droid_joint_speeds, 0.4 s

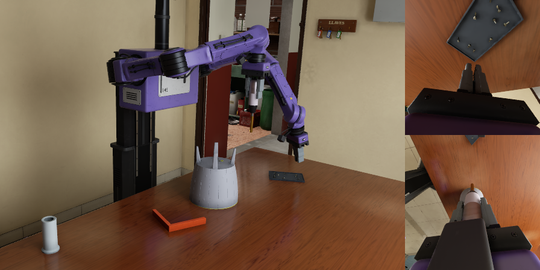R joints 100 8 101 74 48 133 109, 500 35 377, 0 -1 -100, 100 2 0, 35. L joints 114 3 4 77 -22 -43 98, 594 297 83, 9 25 -96, -88 48 4, 8. Torso joints 784. Base. Camera 1288 -1297 619, -59 77 -26, 79 62 4

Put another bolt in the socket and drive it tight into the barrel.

[0.00, 0.00, 0.00, 0.00, 0.00, 0.00, 0.00, 0.73, -0.28, -0.17, -0.18, -0.13, -0.11, 0.27, 0.11, 0.91, 0.000, 0.000, 0.000, 0.000]
